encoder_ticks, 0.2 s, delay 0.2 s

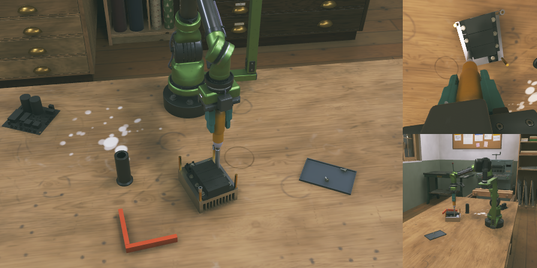R joints -3 9 3 102 -23 82 -32, 376 39 215, 0 1 -100, 26 -97 -1, 34. Camera 1372 -139 1070, -74 10 -66, 13 99 0
2019,2153,2087,3204,1782,2975,1679,34

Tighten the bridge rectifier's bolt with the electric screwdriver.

2035,2129,2076,3150,1742,3073,1609,0
